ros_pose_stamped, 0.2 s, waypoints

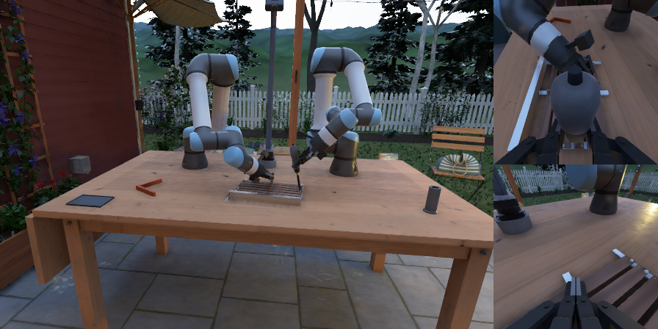R 329 23 46, -68 52 -52, 61 80 1, 0. L 397 140 140, -9 -68 -73, -99 13 0, 29. Camera 1563 51 470, -95 -11 -28, -12 99 1
right_pose: {position: {x: 0.3286, y: 0.0229, z: 0.0462}, orientation: {x: -0.277, y: -0.827, z: -0.161, w: 0.463}}
right_gripper: {position: 0.0000}
left_pose: {position: {x: 0.3969, y: 0.1401, z: 0.1401}, orientation: {x: 0.614, y: -0.699, z: 0.243, w: 0.277}}
left_gripper: {position: 0.0286}

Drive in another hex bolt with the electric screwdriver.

right_pose: {position: {x: 0.3277, y: 0.0229, z: 0.0432}, orientation: {x: -0.278, y: -0.828, z: -0.158, w: 0.461}}
right_gripper: {position: 0.0003}
left_pose: {position: {x: 0.3985, y: 0.1485, z: 0.1406}, orientation: {x: 0.606, y: -0.691, z: 0.260, w: 0.294}}
left_gripper: {position: 0.0000}
